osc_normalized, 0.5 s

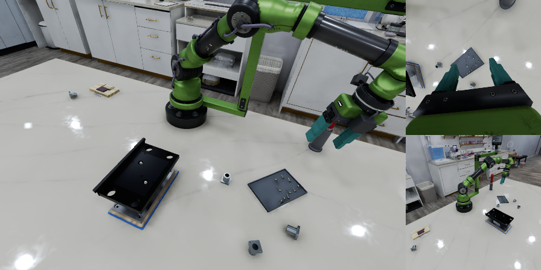R 130 461 169, -7 -22 -97, -31 93 -19, 70. Camera 607 294 500, -70 -25 -67, -38 92 6

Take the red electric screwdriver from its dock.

[-0.421, 0.230, 0.041, 0.215, 0.177, -0.431, -0.50]
